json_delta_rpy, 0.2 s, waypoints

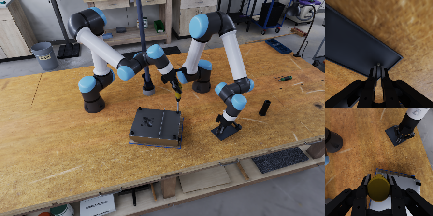R 350 126 273, 9 47 -88, 98 -20 -1, 36. L 537 340 30, -13 -16 -98, 79 -61 -1, 8. Camera 1235 -184 999, -71 17 -69, 25 97 -2

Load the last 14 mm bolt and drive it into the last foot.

{"right": {"position": {"x": 0.1, "y": 0.1, "z": -4.0}, "rotation": {"roll": -0.4, "pitch": 0.3, "yaw": 0.0}, "grip": 0.31}, "left": {"position": {"x": 0.0, "y": 0.0, "z": -0.9}, "grip": 0.11}}
